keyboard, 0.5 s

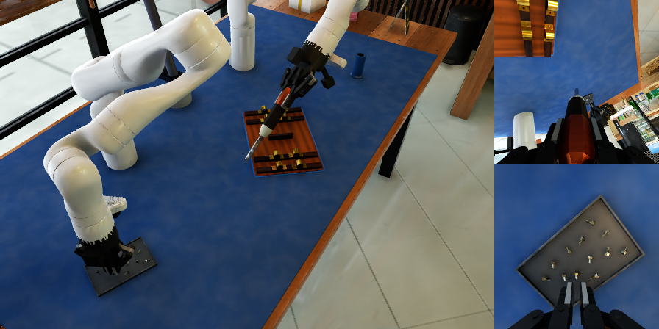R -306 809 506, 0 100 0, 100 0 -8, 8. L 100 612 875, -53 69 -49, 36 -34 -87, 30. Camera 1617, 0 70 72, 100 0 0

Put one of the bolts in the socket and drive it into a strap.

R> f5 L> x30
